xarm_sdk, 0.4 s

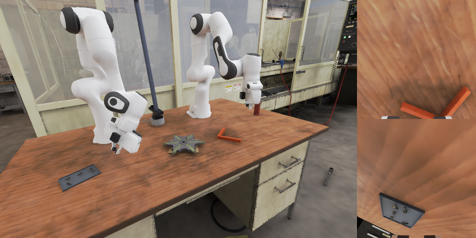R 377 -351 76, -1 -56 -83, 83 46 -31, 13. L 480 402 170, 0 0 -100, 87 -49 0, 30. Camera 1143 -393 473, -84 42 -35, 47 88 -6
right.set_servo_cartesian([377.5, -351.3, 76.0, -159.4, 27.3, 128.6])
right.set_gripper_position(142)
left.set_servo_cartesian([479.9, 401.5, 170.4, 179.9, -0.1, 60.5])
left.set_gripper_position(324)

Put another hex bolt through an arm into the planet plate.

right.set_servo_cartesian([371.0, -446.0, 52.4, -172.1, 40.9, 111.8])
left.set_servo_cartesian([479.9, 401.4, 170.4, 179.9, -0.2, 60.6])
